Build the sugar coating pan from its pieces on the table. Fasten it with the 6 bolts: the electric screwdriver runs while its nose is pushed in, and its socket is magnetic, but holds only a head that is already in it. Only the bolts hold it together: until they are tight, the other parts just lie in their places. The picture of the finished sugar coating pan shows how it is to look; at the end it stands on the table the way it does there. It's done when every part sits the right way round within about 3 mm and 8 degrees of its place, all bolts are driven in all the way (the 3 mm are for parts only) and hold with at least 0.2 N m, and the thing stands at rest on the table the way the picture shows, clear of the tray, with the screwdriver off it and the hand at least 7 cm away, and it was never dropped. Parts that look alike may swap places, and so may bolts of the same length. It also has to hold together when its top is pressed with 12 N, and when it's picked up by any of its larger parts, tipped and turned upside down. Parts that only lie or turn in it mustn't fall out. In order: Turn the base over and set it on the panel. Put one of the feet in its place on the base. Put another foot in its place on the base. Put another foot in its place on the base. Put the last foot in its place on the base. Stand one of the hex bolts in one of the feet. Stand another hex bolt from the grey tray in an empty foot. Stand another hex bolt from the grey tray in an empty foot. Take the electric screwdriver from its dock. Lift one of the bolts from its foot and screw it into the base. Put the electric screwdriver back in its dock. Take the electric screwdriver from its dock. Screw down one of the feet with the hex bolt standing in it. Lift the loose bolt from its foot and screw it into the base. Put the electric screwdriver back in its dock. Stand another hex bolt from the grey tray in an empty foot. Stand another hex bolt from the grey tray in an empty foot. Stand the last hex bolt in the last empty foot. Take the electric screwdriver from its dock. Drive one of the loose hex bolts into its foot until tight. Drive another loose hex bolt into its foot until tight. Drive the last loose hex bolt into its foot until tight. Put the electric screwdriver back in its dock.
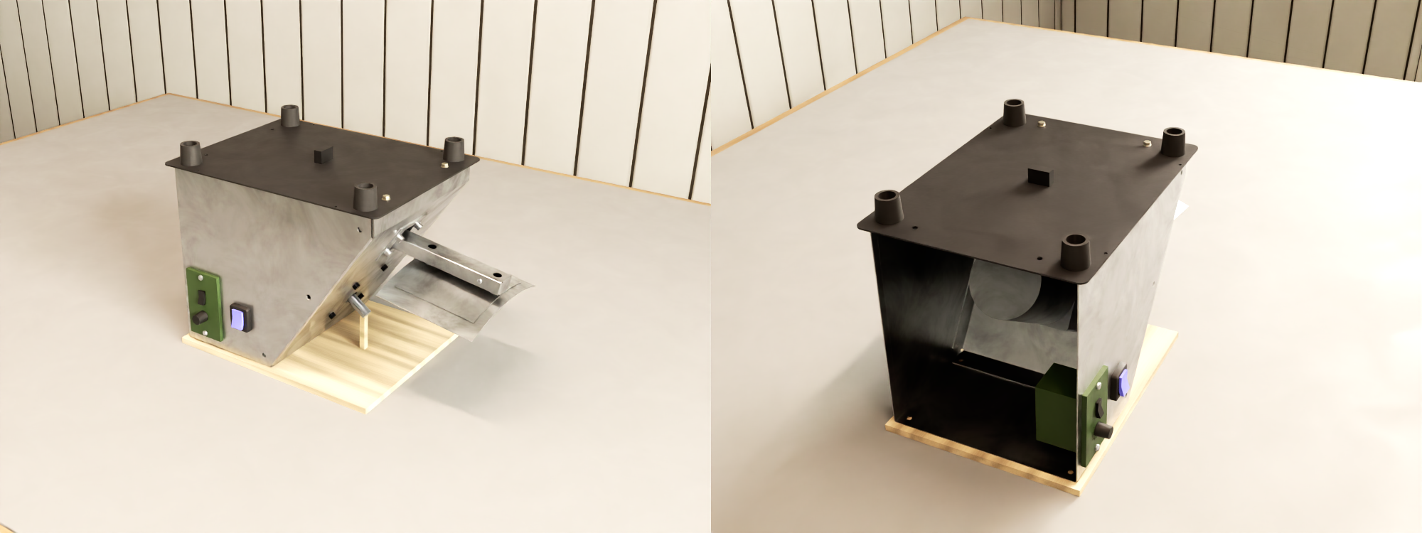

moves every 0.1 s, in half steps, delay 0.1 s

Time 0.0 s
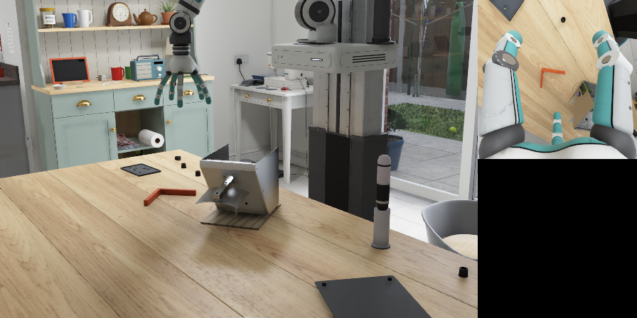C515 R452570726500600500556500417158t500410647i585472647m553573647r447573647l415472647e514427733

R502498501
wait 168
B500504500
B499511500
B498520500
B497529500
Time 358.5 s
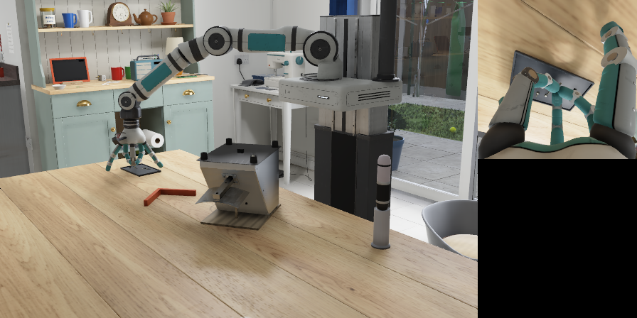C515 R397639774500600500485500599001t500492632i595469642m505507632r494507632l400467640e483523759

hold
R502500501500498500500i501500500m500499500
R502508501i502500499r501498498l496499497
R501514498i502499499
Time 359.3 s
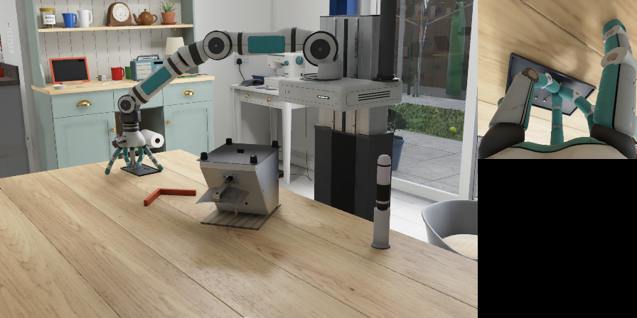C515 R396642774500600500484500599001t500492632i598468640m506506632r494507632l398467639e483527759

hold
Ri502500499l497498497
hold
Ri501500499
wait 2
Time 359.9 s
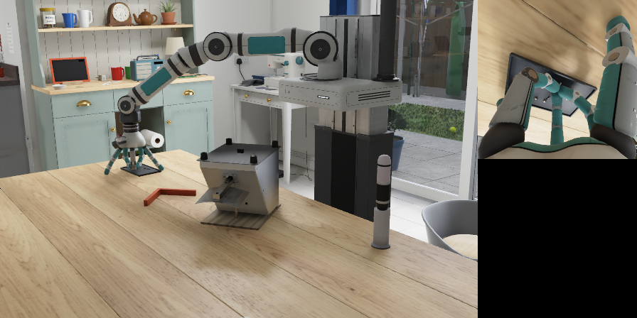C515 R397643774501600500484500599001t500492632i601467638m506506632r494507632l397467638e483528759

Rt500501499m500500501l498499498
Rm500500501r500499499l498499499
Rt500499500m500501500r500501500l499500500
Rm501501500r500501500
Rt500499500r500501500l501500501
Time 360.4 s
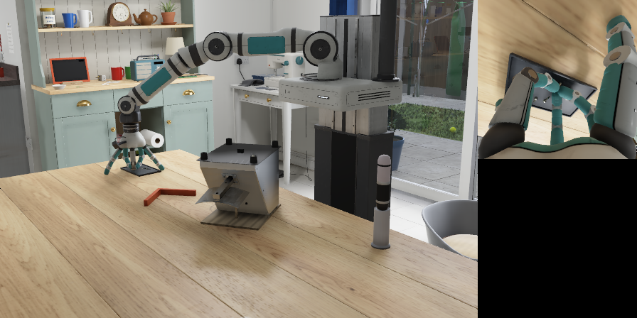C515 R397643774501600500484500599002t500491632i601467638m506507632r494508633l395467637e483528759

Rt500498500m501501500r499501500
Rt500497500m502502500r498502500
Rt500494500i502499498m503505500r496505500l500499499
Ri507498495r497504500l498498498
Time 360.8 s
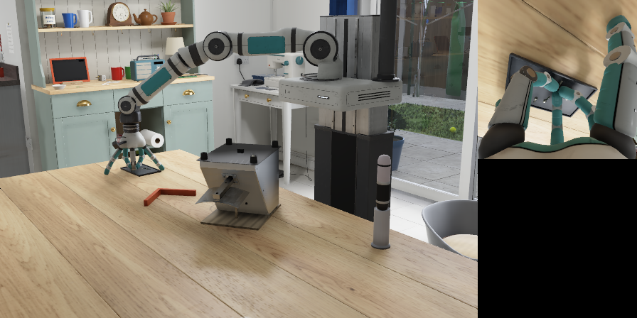C515 R397643774500600500484500599006t500489632i601467638m507508632r493509633l395467636e483527759

Ri508497494l497498497
Ri507498495r500501500l494497495
Ri506498495m500501500l494498494
hold
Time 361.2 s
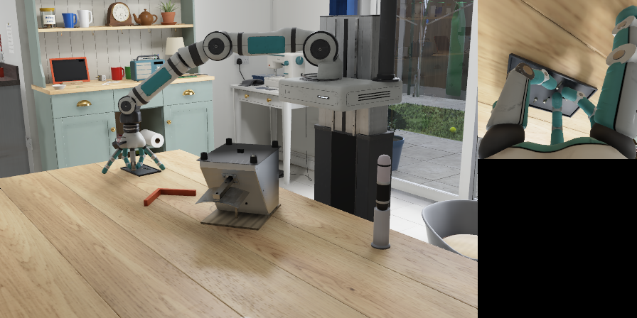C515 R397643774500600500484500599015t500484632i609465632m509512632r490513633l391464633e483527759

hold
hold
hold
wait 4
R504488501
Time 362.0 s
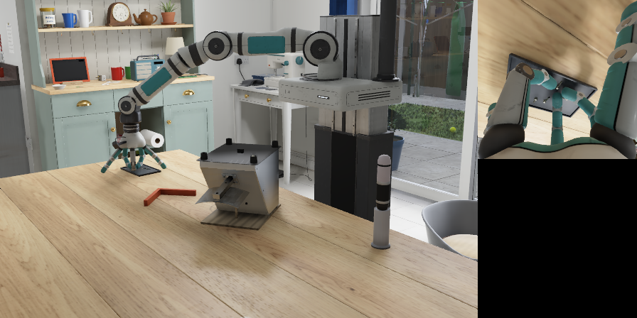C515 R397643774500600500484500599015t500484632i612464630m509512632r491513633l387463629e483527759

R508466503
R512450508
R515452510
R517464511
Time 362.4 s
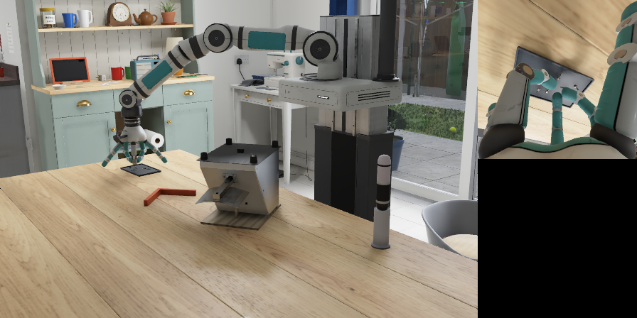C515 R398636775500600500484500599015t500484632i612464630m509512632r491513633l387463629e483520760

R512478508
R505488503
hold
hold
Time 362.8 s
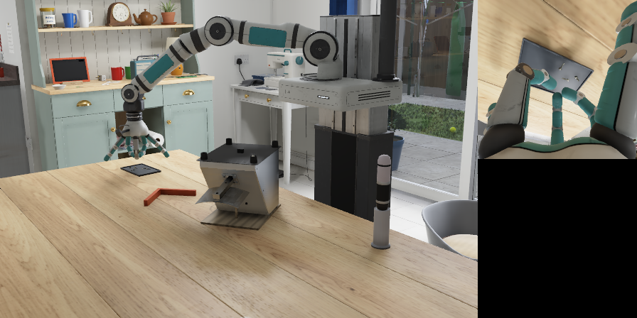C515 R400632777500600500484500599015t500484632i612464630m509512632r491513633l387463629e484515760

R503496499
hold
hold
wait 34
R504488501
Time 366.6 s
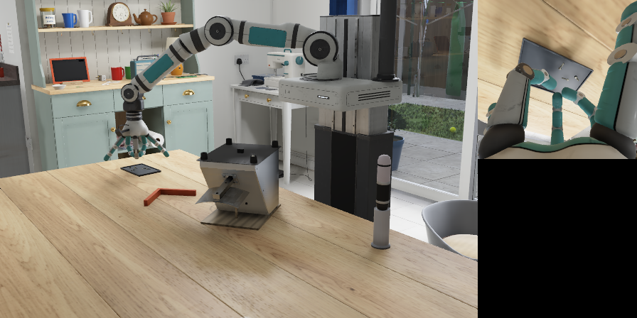C515 R400632777500600500484500599015t500484632i612464630m509512632r491513633l387463629e484515760

R509474501
R519464504500504500500
R536462508500510500500
R541470511500514500500
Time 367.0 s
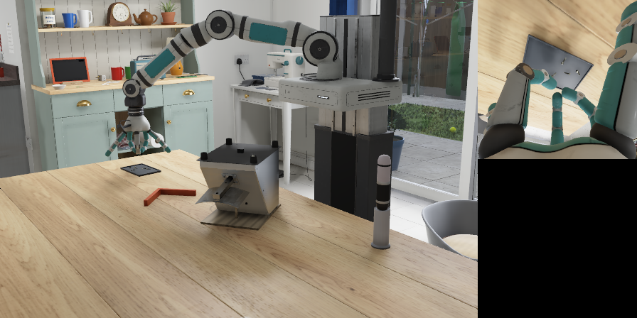C515 R402627777500600500486500599015t500484632i612464630m509512632r491513633l387463629e485509761

R533480508500512500500
R523488506
R514492505500502500500
R508496503
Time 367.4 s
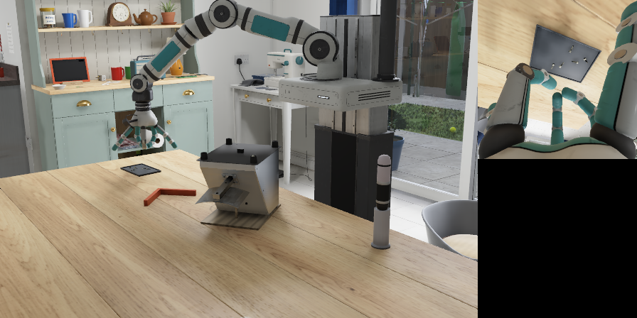C515 R408623779500600500492500600015t500484632i612464630m509512632r491513633l387463629e488500762

hold
R503496499
hold
hold
R503498499
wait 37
R495504497500494500500
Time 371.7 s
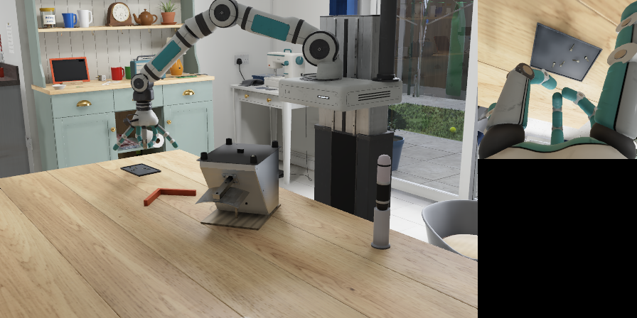C515 R409623779500600500493500600015t500484632i612464630m509512632r491513633l387463629e489499762

R481514492500480500500
R467528487500462500500
R459542486500446500500
R463546487500448500500
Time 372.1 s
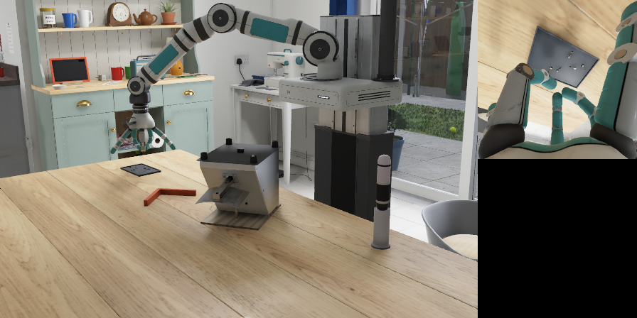C515 R405627778500600500478500597015t500484632i612464630m509512632r491513633l387463629e487506761

R475542490500466500500
R487528494499484502500
R495514497501494503500
R498502499
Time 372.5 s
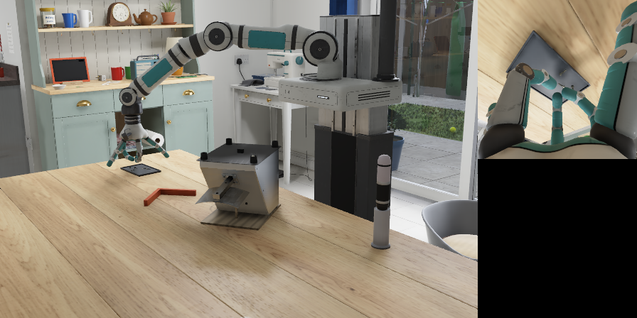C515 R398636776501600500452501588015t500484632i612464630m509512632r491513633l387463629e483520760

R500500500
hold
hold
hold
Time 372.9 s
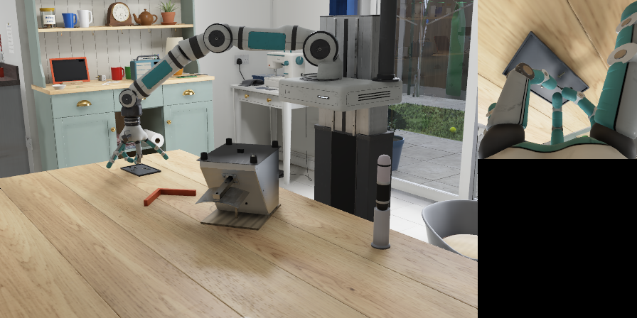C515 R398637776500600500452500588015t500484632i612464630m509512632r491513633l387463629e483521760

hold
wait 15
R501504496t500501500r501499500l500500501
R497518491500502500500t500504497i497501502m498497498r503496497l501500502
R496524488t500508494i494502505m496494495r505494495l504501504
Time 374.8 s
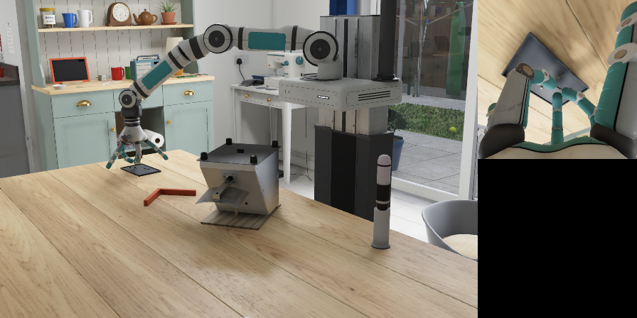C515 R397638775500600500452500588014t500485632i612464630m509512632r491512632l387463629e483521760

R498520492t500509493i494502505m494492494r505493494l506502505
R499512497t500506496i494502505m496495496l508503507
R501510498t500495505i505498496m501503503r499504503l496499496
R501508498r499505504l495498496
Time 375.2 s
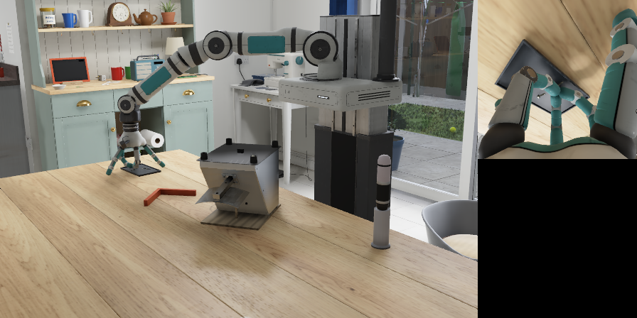C515 R396643774500600500453500588002t500492627i606466635m507507629r493506629l396466637e483527759

R503508499r499505504l493498494
R502506501t500497502
Ri501500499l496499496
R503498499
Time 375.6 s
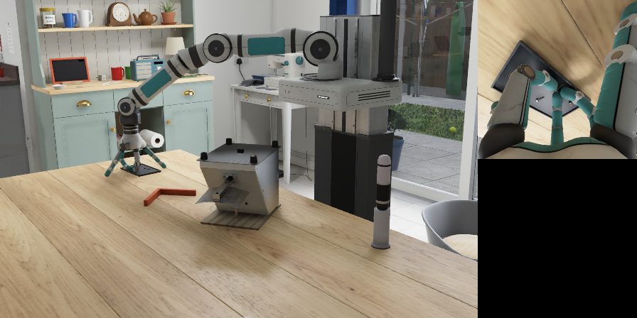C515 R396644774500600500453500588011t500486632i612463630m508511632r492511632l390464632e483529759

hold
hold
Ri502499498r499501501
hold
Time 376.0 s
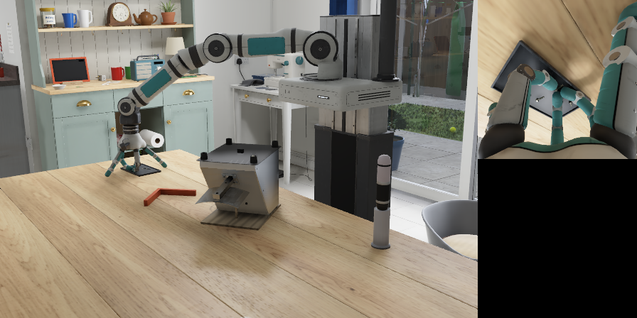C515 R396644774500600500453500588011t500486632i611464631m508511632r492511632l388464629e483529759

hold
Ri501500499
Rr499502501
Rt500500501
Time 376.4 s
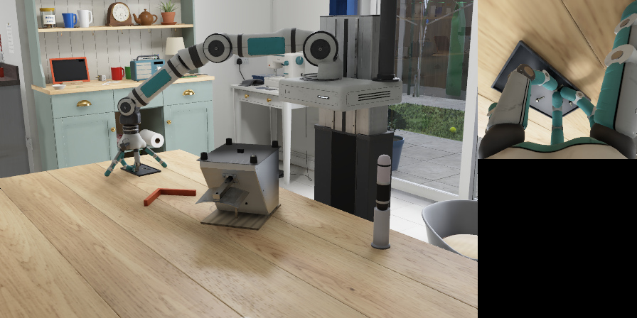C515 R396644774500600500453500588011t500486632i612464630m508511632r492511632l387464629e483529759

Rt500501501m499500501r500500501
Rt500504500m497497500r503496500
Rt500505500m497496500
Rt500505500m497496500r503496500
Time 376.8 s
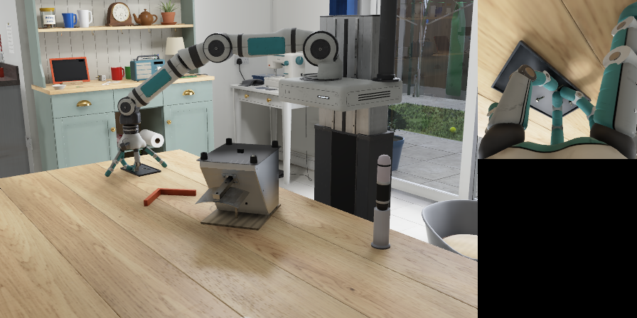C515 R396644774500600500453500588008t500489633i611464631m507510633r493510633l387464629e483529759

Rt500505500m497496500r503496500
Rt500499500m496496501r501500500
Rt500501499m498499499r502499499
Rt500503497i499500500m498499497r503497497l503501503
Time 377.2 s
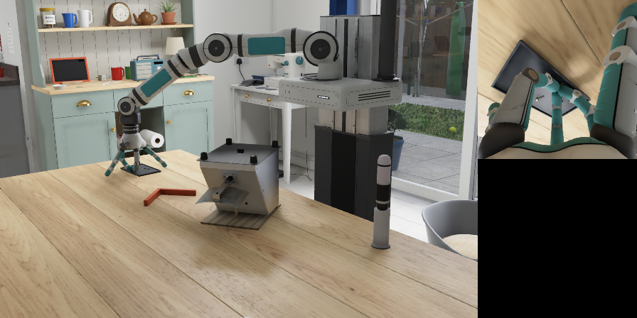C515 R396644774500600500453500588002t500491633i611464631m505506634r493508634l387464629e483529759

Ri497501503r503497497l506502505
Rt500504498i495501504m498499498
Ri496501503l506502505
Rl506502505
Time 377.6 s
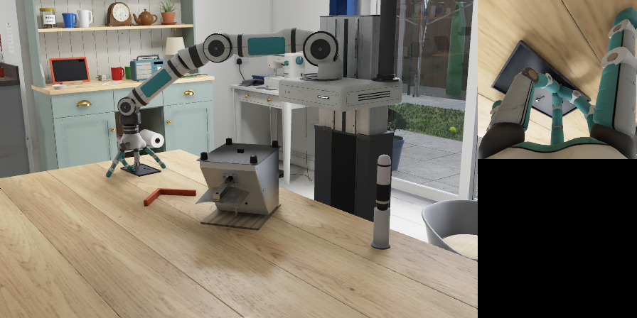C515 R396644774500600500453500588001t500492632i606465635m505506632r494508633l393465634e483529759

Ri496502503l506502505
R503494499i495502504l506502504
R503488499i495502504l506502504
R503482499
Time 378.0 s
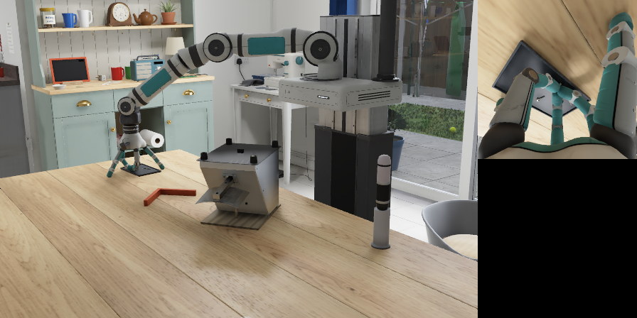C515 R396644774500600500453500588001t500492633i603467638m505506632r494508633l399467638e483529759

R503480499i499500501l505501503
R503478499m499498499
R503480499i501499499
R503486499i502499498r501497498
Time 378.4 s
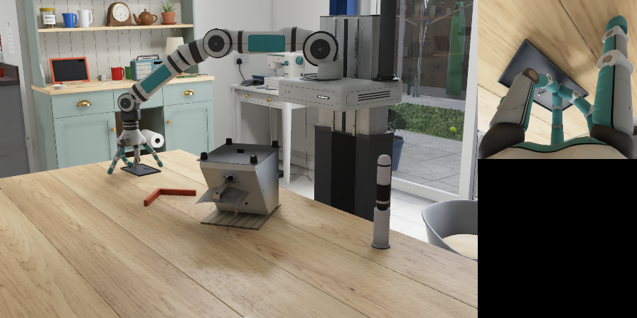C515 R396640774500600500453500588001t500492633i601467639m505506632r494508633l404468642e483525759

Rt500503497
hold
hold
hold
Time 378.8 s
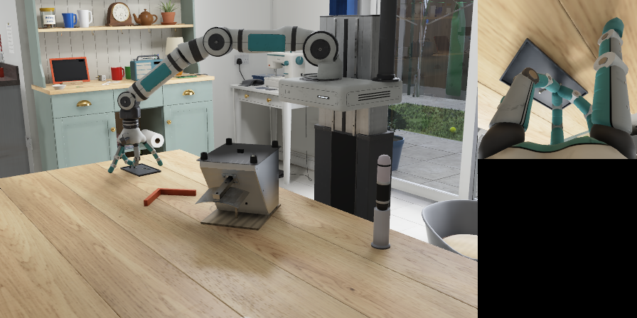C515 R396639774500600500453500588001t500492633i599468641m505506632r494508633l404469642e483524759

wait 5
Rm500499499
hold
hold
hold
hold
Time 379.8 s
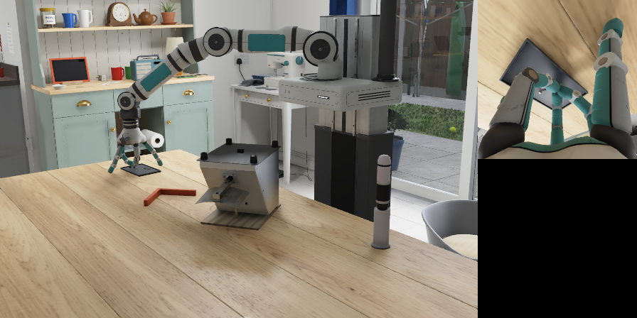C515 R396639774500600500453500588001t500492633i599468641m505506632r494508633l404469642e483524759

Rm499499499
hold
hold
hold
hold
hold
hold
Rt500504497
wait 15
R505488496
R511468488500502500500
R519452472500504500500
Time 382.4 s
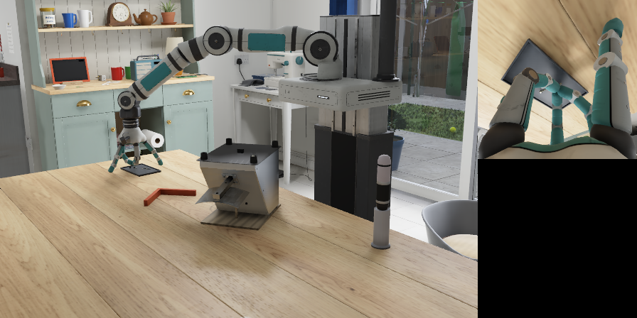C515 R397638773500600500453500588001t500492633i599468641m505506632r494508633l404469642e483523759

R532450447500506500500
R541456429500508500500
R543458423500508500500
R543460423498510499500
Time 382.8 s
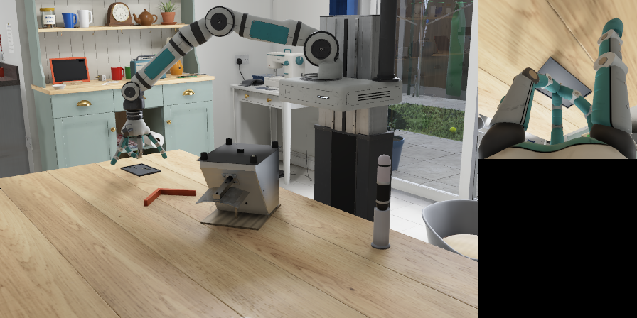C515 R404628761500600500457500590001t500492633i599468641m505506632r494508633l404469642e485507754

R543462423498512499500
R545462424500512500500
R546460422500514500500
R546460422498514499500
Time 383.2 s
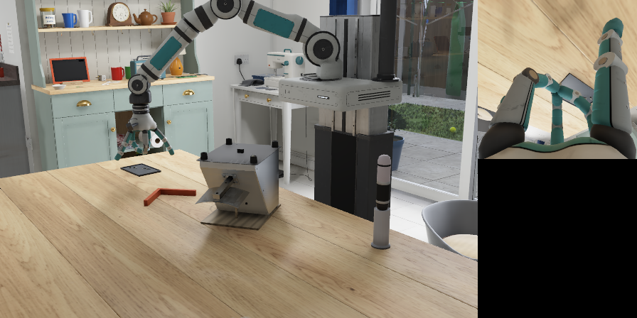C515 R413620744499600500465500594001t500492633i599468641m505506632r494508633l404469642e490492745

R544462421498514499500
R544462421500516500500
R546462422500516500500
R547460423498516499500
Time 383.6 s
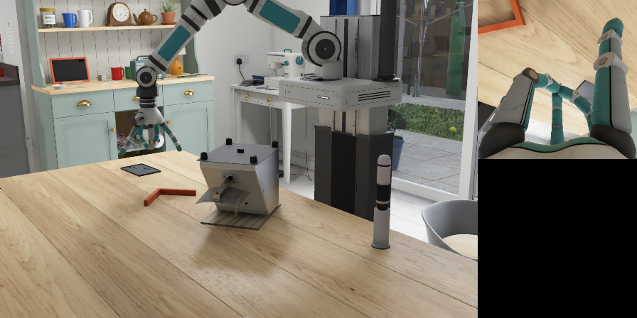C515 R422612727499600500476500597001t500492633i599468641m505506632r494508633l404469642e496481737

R547458423498516499500
R545458424499516497500
R545460424499516497500
R545460424500518500500
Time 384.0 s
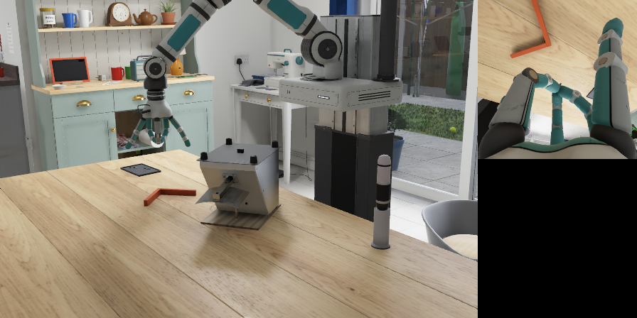C515 R432604710500600500488500599001t500492633i599468641m505506632r494508633l404469642e504473729

R545460424500518500500
R545460424498516499500
R545462424498516499500
R545464424500516500500
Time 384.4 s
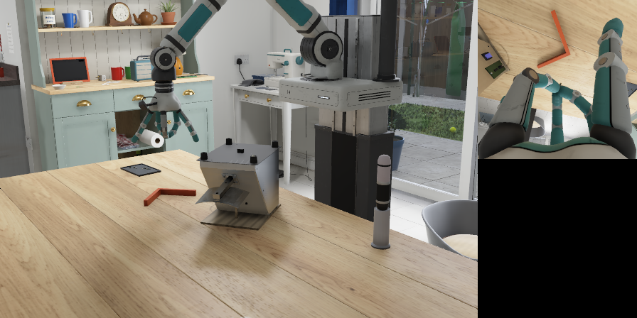C515 R442594691500600500503500600001t500492633i599468641m505506632r494508633l404469642e514465721

R546466422500516500500
R544466421498516499500
R544470421498516499500
R545474419498516499500
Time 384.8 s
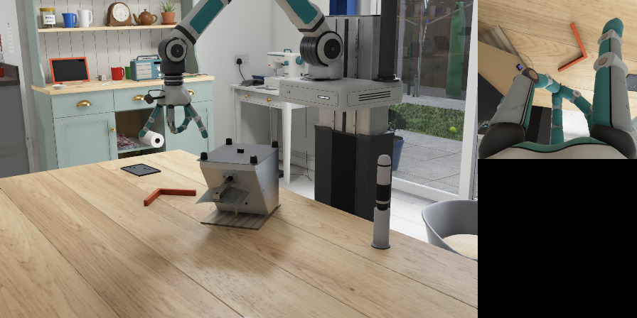C515 R451588676499600500514500599001t500492633i599468641m505506632r494508633l404469642e520462717

R545478419500514500500
R545482419500514500500
R550486420498514499500m499500500
R552492420498512499500
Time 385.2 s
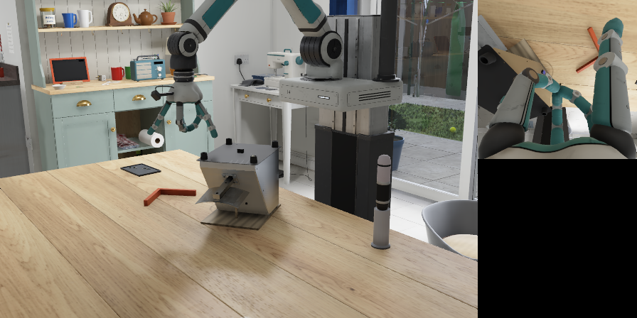C515 R461584658499600501525499597001t500492633i599468641m505506632r494508633l404469642e525462710

R552496417498510499500
R549500417498510499500
R545498419500510500500
R539498432500508500500
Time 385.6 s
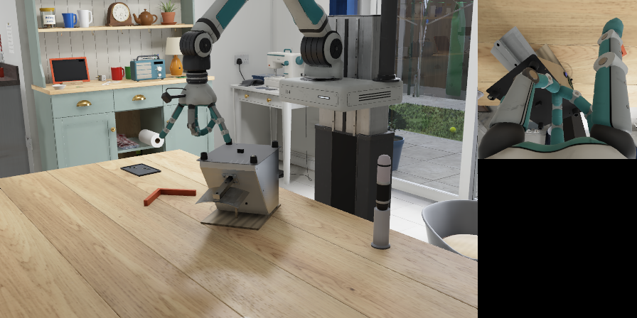C515 R472584640500600501533500595001t500493633i599468641m505506632r494508633l404469642e529463702

R528502451
R516504472497502501500
R508502488
R502500497
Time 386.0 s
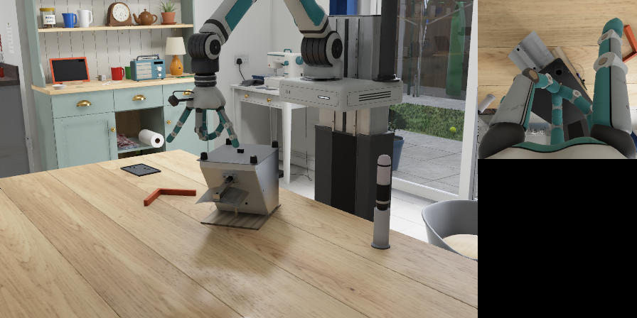C515 R477585630499600500536500593001t500493633i599468641m505506632r494508633l404469642e531466696

hold
hold
hold
hold
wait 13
